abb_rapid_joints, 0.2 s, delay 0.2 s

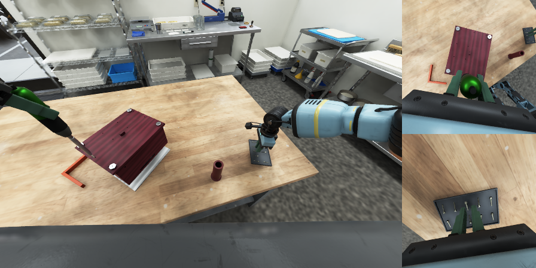R joints 113 38 -124 80 -83 57 -43, 546 -293 789, 0 1 -100, 99 -13 0, 13. L joints 81 68 -17 124 96 -108 19, 409 346 1154, 37 -21 -91, -50 -86 0, 32. Torso joints 442. Base. Camera 171 -1 1350, 64 -1 -77, -1 -100 0
T_ROB_R: MoveAbsJ [112.7,38.4,-123.7,80.4,-83.2,56.9,-42.9], vmax, fine, tool0;
T_ROB_R: g_MoveTo 12.7;
T_ROB_L: MoveAbsJ [80.9,68.0,-17.2,124.1,95.8,-108.3,19.2], vmax, fine, tool0;
T_ROB_L: g_MoveTo 32.5;
Set_torso [442.1];
Set_base [0.0,0.0,0.0];

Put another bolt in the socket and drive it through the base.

T_ROB_R: MoveAbsJ [112.6,38.3,-123.6,80.3,-83.1,56.9,-43.0], vmax, fine, tool0;
T_ROB_L: MoveAbsJ [80.8,67.8,-17.4,124.5,95.7,-108.2,19.7], vmax, fine, tool0;
T_ROB_L: g_MoveTo 0.0;
Set_base [0.0,0.1,0.0];
